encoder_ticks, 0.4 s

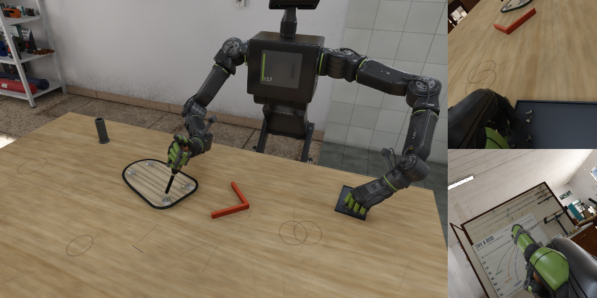R joints 40 23 -44 82 118 32 -17, 696 -119 216, 80 60 -5, 55 -70 46, 0, tips 66 95 80, 21 33 68, 6 29 60, -11 27 60, -29 44 74. L joints 84 65 -113 74 -40 53 105, 463 374 9, -13 -8 -99, -49 87 0, 3, tips 17 -34 107, 18 -60 108, 6 -43 75, -10 -40 66, -21 -39 60. Torso joints 360. Base. Camera 1330 255 728, -78 -32 -54, -38 93 0
2498,2309,1545,2980,3395,2415,1852,0,66,95,80,21,33,68,6,29,60,-11,27,60,-29,44,74,3007,2792,761,2889,1592,2646,3247,3,17,-34,107,18,-60,108,6,-43,75,-10,-40,66,-21,-39,60,360,0,0,2048

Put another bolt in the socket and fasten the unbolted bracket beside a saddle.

2499,2311,1544,2983,3402,2415,1845,0,64,95,81,21,34,64,5,32,58,-11,29,56,-29,44,72,2986,2767,773,2848,1604,2694,3180,2,17,-34,107,18,-60,108,6,-43,75,-10,-41,65,-21,-39,59,360,0,0,2048
